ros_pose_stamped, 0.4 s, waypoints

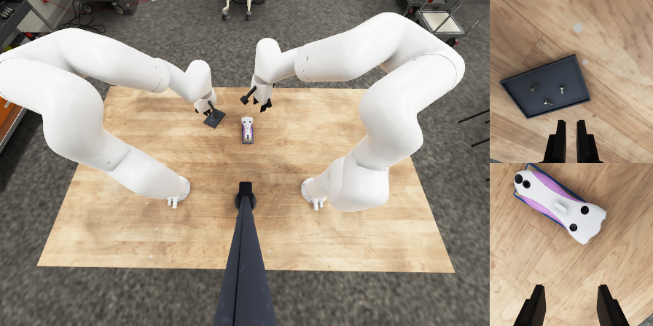R 450 -64 149, 0 1 -100, 81 58 1, 50. L 446 205 100, 13 14 -98, -66 76 2, 10. Camera -104 1 782, 36 0 -93, 1 -100 0
right_pose: {position: {x: 0.4504, y: -0.0645, z: 0.1493}, orientation: {x: -0.457, y: -0.890, z: -0.005, w: 0.000}}
right_gripper: {position: 0.0500}
left_pose: {position: {x: 0.4465, y: 0.2048, z: 0.1002}, orientation: {x: -0.347, y: 0.933, z: 0.041, w: 0.084}}
left_gripper: {position: 0.0104}

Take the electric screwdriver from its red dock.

right_pose: {position: {x: 0.4417, y: -0.1589, z: 0.1746}, orientation: {x: -0.528, y: -0.849, z: 0.001, w: -0.001}}
left_pose: {position: {x: 0.4579, y: 0.2006, z: 0.0526}, orientation: {x: -0.359, y: 0.927, z: 0.039, w: 0.098}}
